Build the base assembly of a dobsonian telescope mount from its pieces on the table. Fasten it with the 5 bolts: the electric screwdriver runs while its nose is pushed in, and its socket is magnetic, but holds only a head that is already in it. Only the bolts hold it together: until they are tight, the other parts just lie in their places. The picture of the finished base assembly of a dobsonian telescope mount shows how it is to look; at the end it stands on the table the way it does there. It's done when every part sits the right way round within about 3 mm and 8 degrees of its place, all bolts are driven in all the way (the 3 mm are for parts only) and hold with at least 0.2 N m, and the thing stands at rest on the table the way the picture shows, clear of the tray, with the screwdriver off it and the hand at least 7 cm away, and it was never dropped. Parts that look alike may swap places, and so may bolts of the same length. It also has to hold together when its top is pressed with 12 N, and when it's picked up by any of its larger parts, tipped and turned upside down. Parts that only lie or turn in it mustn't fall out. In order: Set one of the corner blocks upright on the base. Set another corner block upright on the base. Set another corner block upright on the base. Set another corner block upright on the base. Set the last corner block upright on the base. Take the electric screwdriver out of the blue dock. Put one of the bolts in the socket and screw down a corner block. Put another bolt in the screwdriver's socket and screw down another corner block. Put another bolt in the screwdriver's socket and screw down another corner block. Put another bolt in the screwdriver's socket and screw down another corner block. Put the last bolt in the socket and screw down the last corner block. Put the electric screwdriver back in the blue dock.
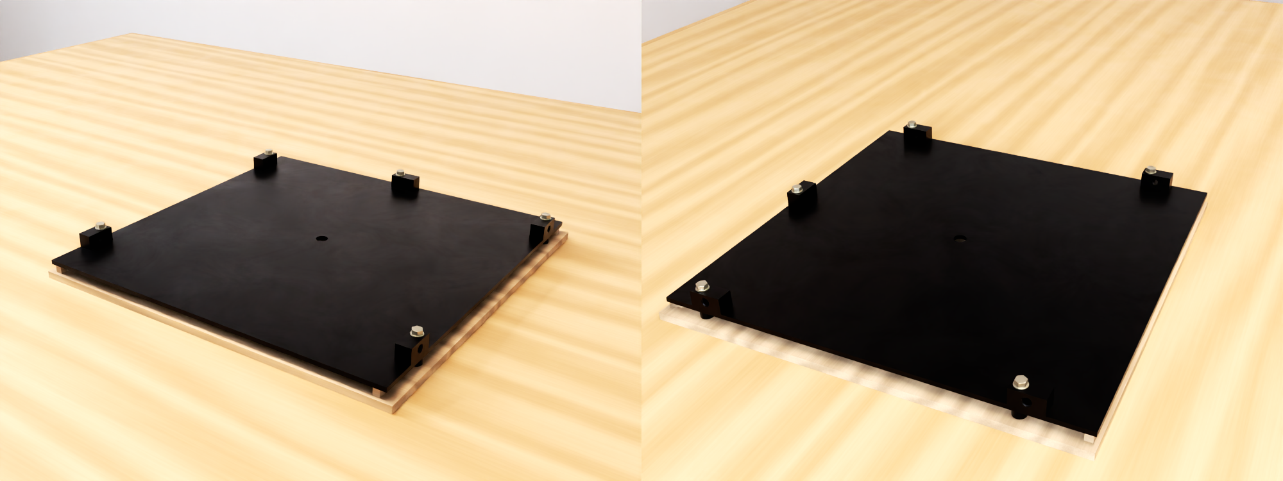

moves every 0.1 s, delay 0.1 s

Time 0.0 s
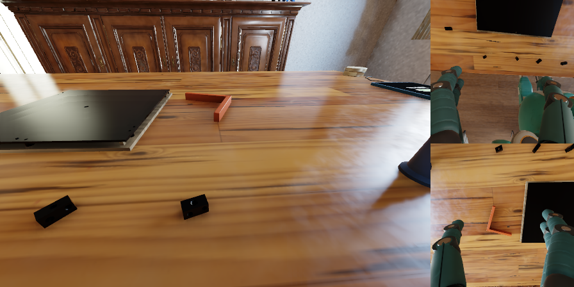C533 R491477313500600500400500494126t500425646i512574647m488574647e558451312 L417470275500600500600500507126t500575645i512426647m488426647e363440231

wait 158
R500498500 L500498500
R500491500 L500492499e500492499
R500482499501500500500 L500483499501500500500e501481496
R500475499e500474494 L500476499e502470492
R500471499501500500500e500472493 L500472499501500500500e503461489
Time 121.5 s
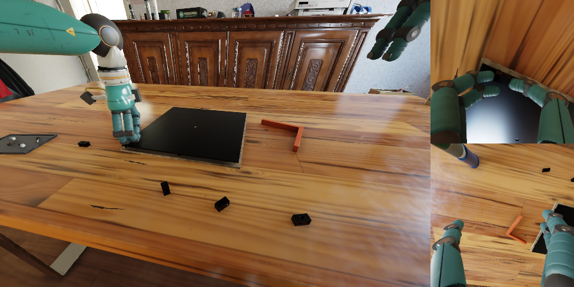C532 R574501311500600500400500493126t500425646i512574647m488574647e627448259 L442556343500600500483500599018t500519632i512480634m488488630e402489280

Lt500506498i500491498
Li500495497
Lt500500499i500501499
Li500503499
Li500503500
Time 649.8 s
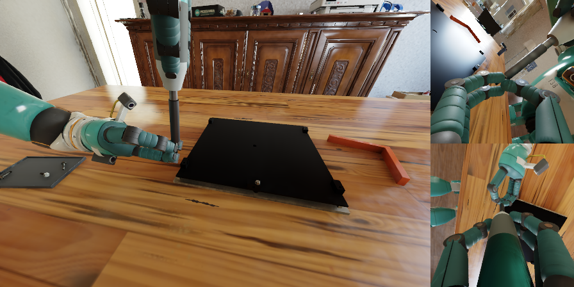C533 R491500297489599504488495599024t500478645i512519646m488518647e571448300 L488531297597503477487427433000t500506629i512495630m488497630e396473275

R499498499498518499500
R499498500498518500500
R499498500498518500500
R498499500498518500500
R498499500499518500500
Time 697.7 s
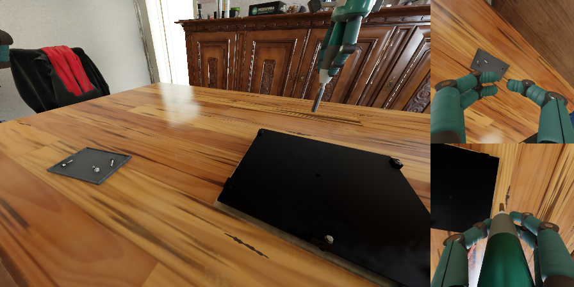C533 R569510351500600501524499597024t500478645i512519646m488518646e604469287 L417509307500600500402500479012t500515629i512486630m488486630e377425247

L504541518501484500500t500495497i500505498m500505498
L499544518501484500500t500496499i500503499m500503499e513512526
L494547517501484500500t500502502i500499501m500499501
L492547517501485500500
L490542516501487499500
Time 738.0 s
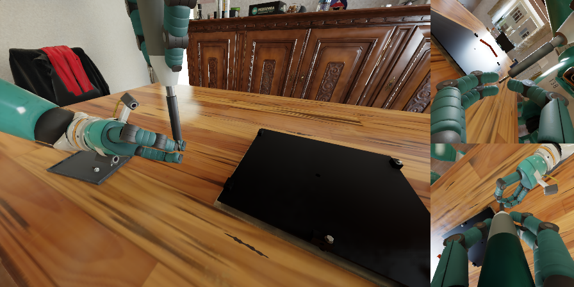C533 R487500298499600502445498583023t500478645i512519646m488518646e561455301 L487532298597503476486427433013t500516630i512486631m488487631e395473278

L499500500
R500498500 L496500501
R500496500 L490501502
R500494500 L484502504
R502494500500497500500 L481502505504501500500
R504496500500492500500 L479502505510501500500
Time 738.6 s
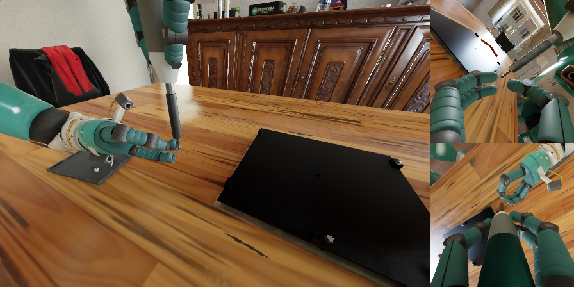C533 R487499298499600502445498583023t500478645i512519646m488518646e561455301 L483532299597503476486427433014t500516629i512485631m488485630e394473277

R508499500500485500500 L480501505518501500500
R513504500500477500500 L484500505527502499500
R518510500500469500500e519506499 L488499504534504499500
R521514500500463500500 L489500504539505499500
R523516501500461499500 L490499504542506499500
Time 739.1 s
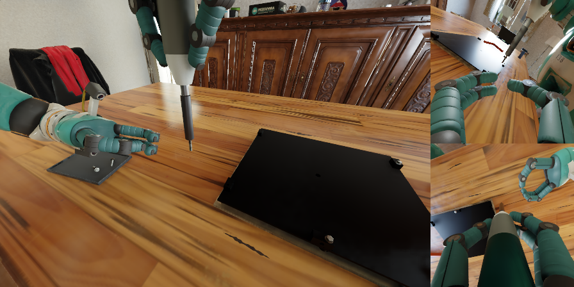C533 R492500298498600501419498559023t500478645i512519646m488518646e567456301 L473533301596512475482459410014t500516629i512485631m488485630e389470274

R522517501500461500500 L490500503541508500500
R521518500500463500500 L490499502541510500500
R517518500500470500500 L491499503540511499500
R512517500500478500500 L491500503540513499500t500499500i500501500m500501500
R507515500500486500500 L490501503540514500500e494492494
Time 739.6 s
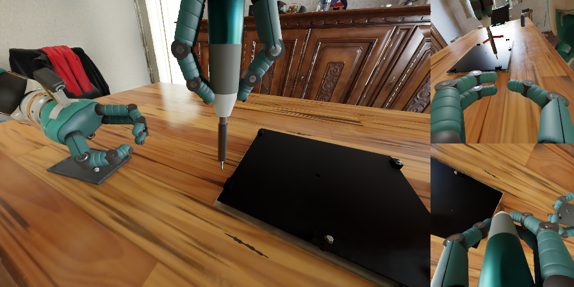C533 R504510299498600500400498495023t500478645i512519646m488518646e579464299 L468533303592530476467534412014t500516629i512485631m488485630e383467269

R503512500500493499500 L490500503539515500500
R501508500500497499500 L491500503539517500500
R500504500 L491501503538518500500
L490502503537519500500
L490502503537521501500
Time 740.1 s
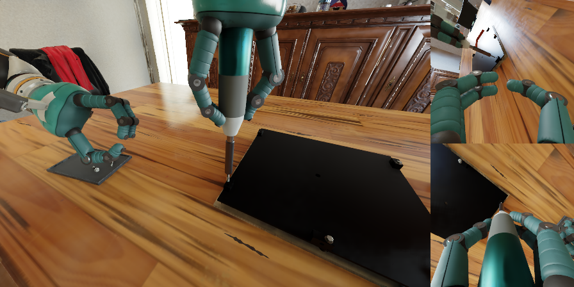C533 R506517299498600500402498480023t500478645i512519646m488518646e581467298 L462534305586547478448581471012t500515629i512486631m488486630e380464265

L491501503536522501500
L491501503535523501500
L491502502534524501500
L491502503533525501500e498495498
L491502503532527501500
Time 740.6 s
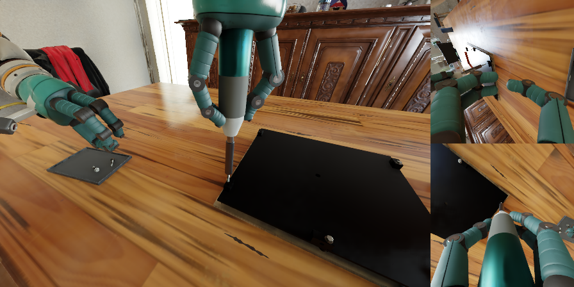C533 R506517299498600500402498481023t500478645i512519646m488518646e581467298 L457535307576562481452573549012t500515629i512486631m488486630e377462263

L491502503531528502500
L490502503531529502500
L491502503530530502500
L491503503528531503500
L491503503527531503500
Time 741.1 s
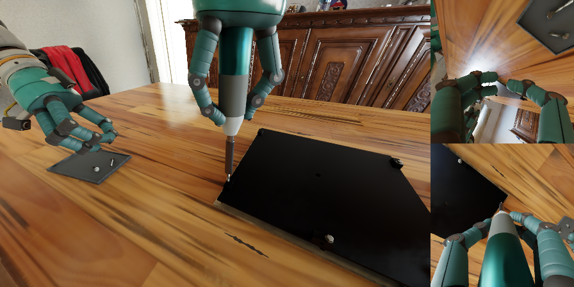C533 R506516299498600500402498481023t500478645i512519646m488518646e581467298 L451536309564575484493527596012t500515629i512486631m488486630e376461261

L491503502527533503500
L491503502525533503500t500499500i500501500m500501500e501496500
L491503503524534504500t500497499i500503499m500502499
L492504504523535504500t500499500i500501500m500501500
L492506502521536505500
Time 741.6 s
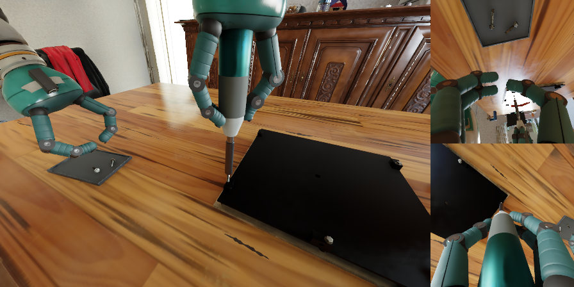C533 R506517299498600500402498481023t500478645i512519646m488518646e581467298 L446539310550586488552481583010t500514629i512487631m488487630e376460261

L491504503520537505500i500499500
L491504503519537505500
L491505502517537505500
L492505503516538506500
L491505503515539506500e503497505
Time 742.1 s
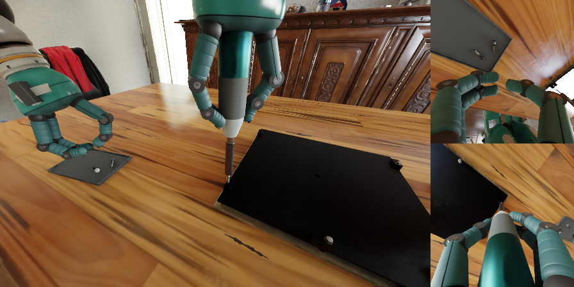C533 R506517299498600500402498481023t500478645i512519646m488518646e581468298 L441542312534593491593468519010t500514629i512487630m488487630e377462262

L491504503513539506500
L491505503512539507500
Rm500485494 L491504503511541507500
L491506502509541508500i500501500
L491507502507541508500
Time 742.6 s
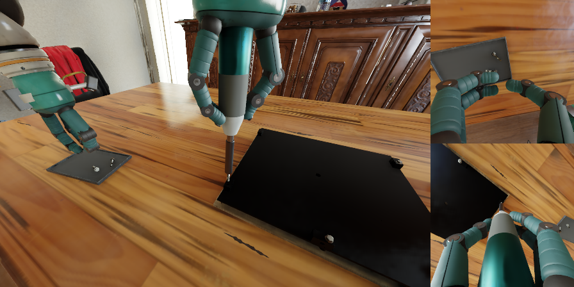C533 R506516299498600500402498481023t500478645i512519646m488518646e581467298 L435544314518598496581483443010t500514629i512487630m488487630e378461264

L492506503506539508500
L492505503505534507500e504497505
L494504502503527506500
L496502501501519504500
L498501500501511502500
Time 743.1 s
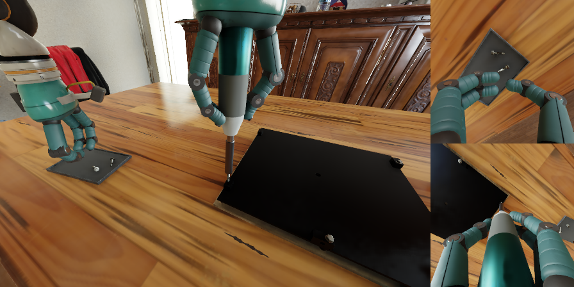C533 R506516299498600500402498481023t500478645i512519646m488518646e581467298 L430547315502600499528499404009t500514629i512488630m488487630e380460266

L499501500
hold
hold
hold
hold
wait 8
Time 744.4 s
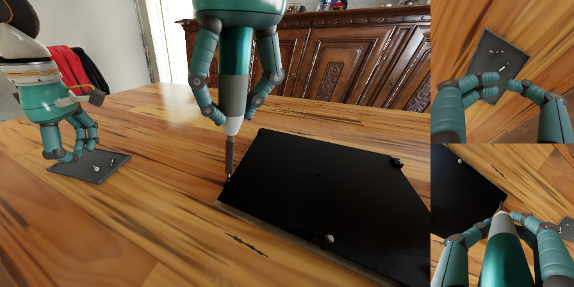C533 R506516299498600500402498481023t500478645i512519646m488518646e581467298 L430547315500600500519500402009t500514629i512488630m488487630e381460267

hold
hold
hold
hold
hold
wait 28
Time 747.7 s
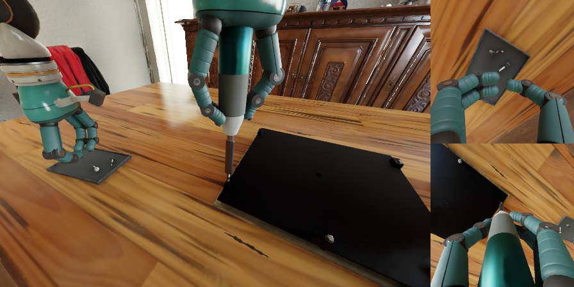C533 R506516299498600500402498481023t500478645i512519646m488518646e581467298 L430547315500600500519500402009t500514629i512488630m488487630e381460267

hold
hold
hold
hold
hold
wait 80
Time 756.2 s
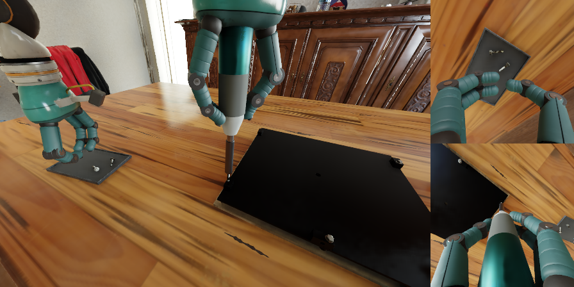C533 R506516299498600500402498481023t500478645i512519646m488518646e581467298 L430547315500600500519500402009t500514629i512488630m488487630e381460267

hold
hold
hold
hold
hold
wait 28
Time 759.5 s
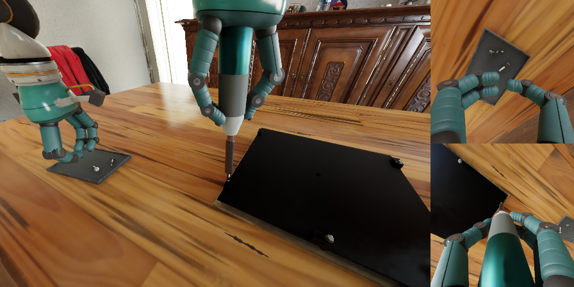C533 R506516299498600500402498481023t500478645i512519646m488518646e581467298 L430547315500600500519500402009t500514629i512488630m488487630e381460267

hold
hold
hold
hold
hold
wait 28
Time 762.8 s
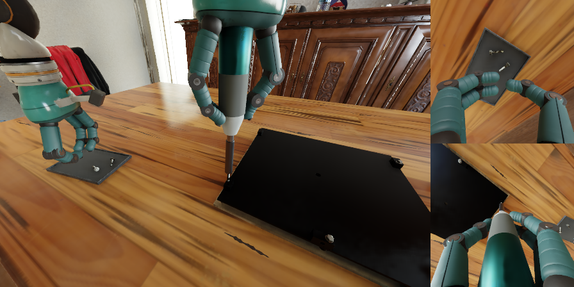C533 R506516299498600500402498481023t500478645i512519646m488518646e581467298 L430547315500600500519500402009t500514629i512488630m488487630e381460267

hold
hold
hold
hold
hold
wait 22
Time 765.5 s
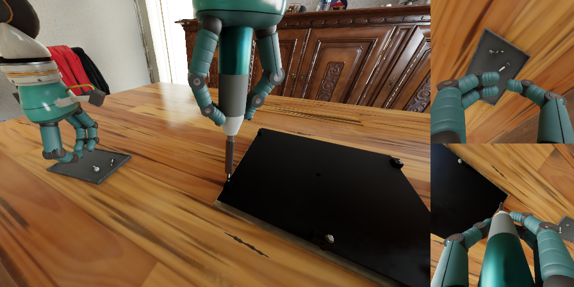C533 R506516299498600500402498481023t500478645i512519646m488518646e581467298 L430547315500600500519500402009t500514629i512488630m488487630e381460267

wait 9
Rm500485495
hold
hold
hold
hold
hold
hold
hold
R500500499
R500502499
R500503499
R500502499
R500502500
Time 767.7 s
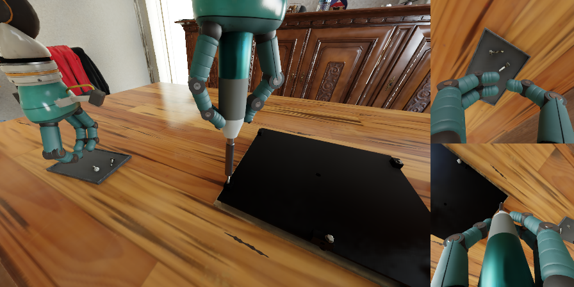C533 R506517298498600500402498481023t500478645i512519646m488518647e581468298 L430547315500600500519500402009t500514629i512488630m488487630e381460267

R500502500
R500501500
R500501500
hold
hold
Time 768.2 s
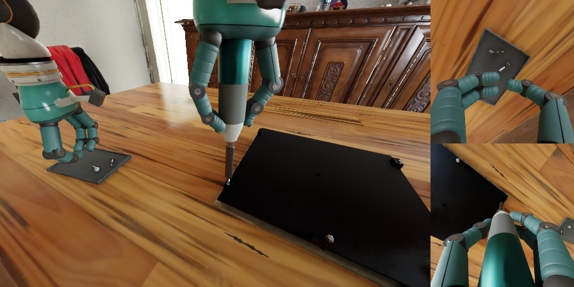C533 R506519298498600500402498481023t500478645i512519646m488518647e581469298 L430547315500600500519500402009t500514629i512488630m488487630e381460267

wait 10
Rm500485494
hold
hold
hold
hold
hold
hold
hold
hold
R499500500
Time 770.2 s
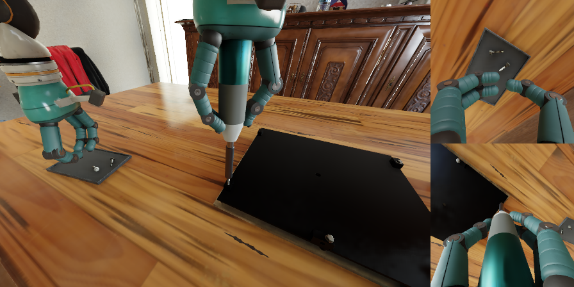C533 R506519298498600500402498481023t500478645i512519646m488518647e581469298 L430547315500600500519500402009t500514629i512488630m488487630e381460267

R499502500
R499503500
R499503500
R499502500500500501500
R500502500
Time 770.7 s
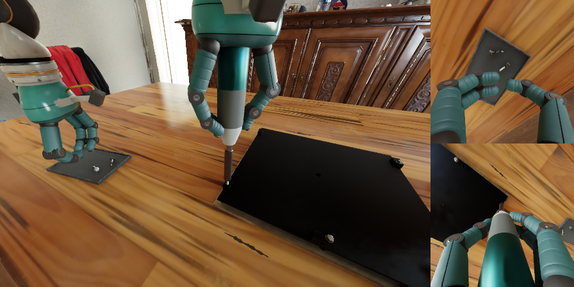C533 R505520298498600500402498481023t500478645i512519646m488518647e581470298 L430547315500600500519500402009t500514629i512488630m488487630e381460267

R501501500
R500501499
R500501500
R500502500
hold
hold
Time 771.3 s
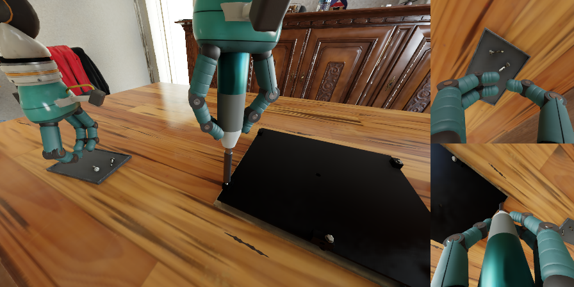C533 R505521298498600500402498481023t500478645i512519646m488518646e581471298 L430547315500600500519500402009t500514629i512488630m488487630e381460267

hold
hold
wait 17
R500499500
R500497500
R501497500
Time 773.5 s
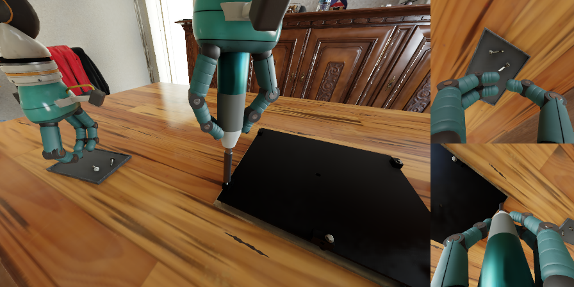C533 R505521298498600500402498481023t500478645i512519646m488518646e581471298 L430548315500600500519500402009t500514629i512488630m488487630e381460267

hold
R501499499
R500500499
R500501500
R500501500
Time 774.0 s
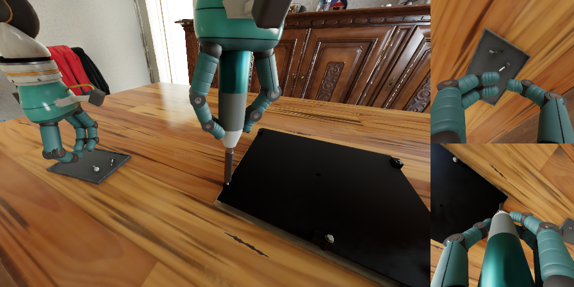C533 R505521298498600500402498481023t500478645i512519646m488518646e581470298 L430547315500600500519500402009t500514629i512488630m488487630e381460267

R500501500
R500501500
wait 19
R500501500
R500503500
hold
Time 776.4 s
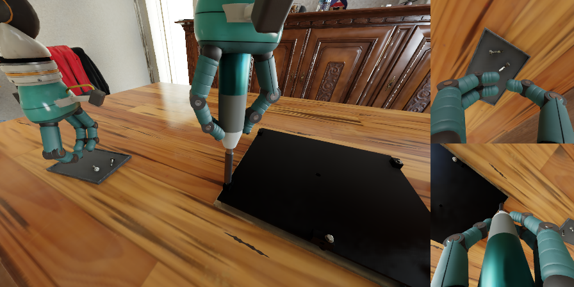C533 R506522298498600500402498481023t500478645i512519646m488518646e581471298 L430547315500600500519500402009t500514629i512488630m488487630e381460267

R500503500
R500503500
R500503500
R500503500
R500504500
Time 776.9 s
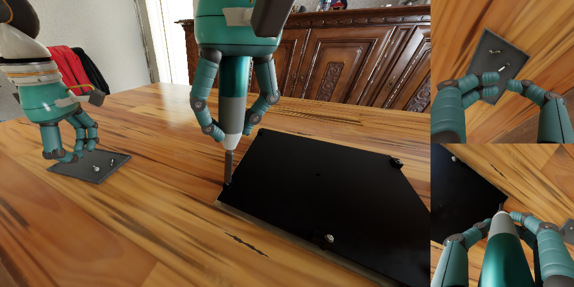C533 R506522298498600500402498481023t500478645i512519646m488518646e581471298 L430547315500600500519500402009t500514629i512488630m488487630e381460267

hold
hold
hold
R500504500
hold
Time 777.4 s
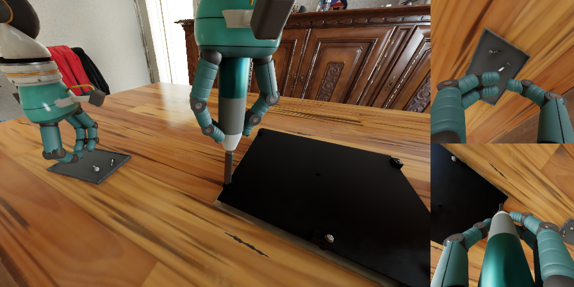C533 R506523298498600500402498481023t500478645i512519646m488518646e581471298 L430547315500600500519500402009t500514629i512488630m488487630e381460267

hold
hold
hold
hold
hold
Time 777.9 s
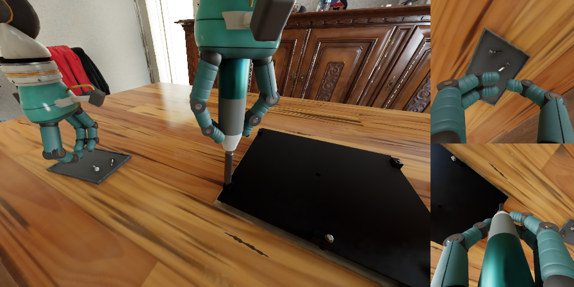C533 R506523298498600500402498481023t500478645i512519646m488518646e581471298 L430547315500600500519500402009t500514629i512488630m488487630e381460267

hold
Re499512498
hold
hold
hold
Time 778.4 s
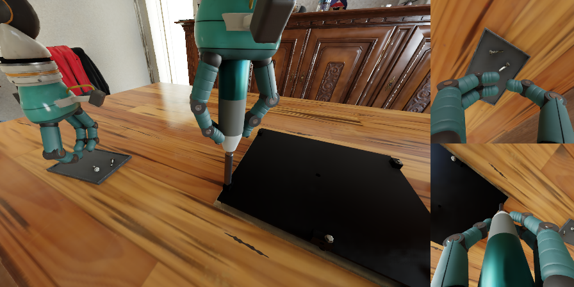C533 R506523298498600500402498481023t500478645i512519646m488518646e581474297 L430548315500600500519500402009t500514629i512488630m488487630e381460267

hold
R500503500
R500504500
hold
hold
